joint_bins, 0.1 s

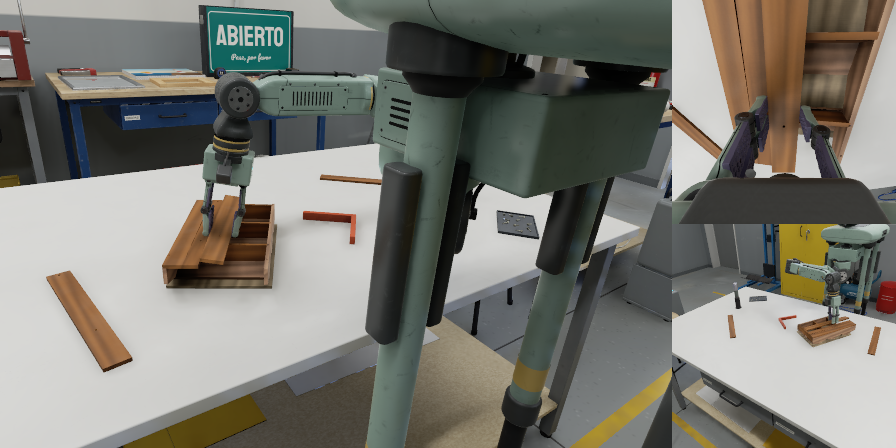R joints 49 102 -81 125 103 -82 106, 614 133 89, 7 13 -99, -48 -86 -14, 38. Torso joints 584. Base. Camera -175 423 460, 75 -53 -40, -55 -83 5

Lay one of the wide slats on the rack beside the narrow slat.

128 128 127 128 127 128 128 53 128 128 128 128
